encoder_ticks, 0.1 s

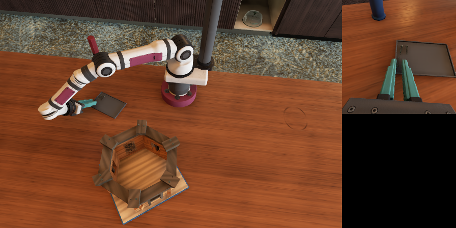R joints 59 77 49 -64 116 -67, 120 -397 21, -68 28 -68, 38 92 0, 12. Camera 707 46 936, -53 -6 -85, -12 99 0
2714,2927,2601,1316,3365,1283,12

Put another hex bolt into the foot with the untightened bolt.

2691,2887,2694,1332,3273,1320,12
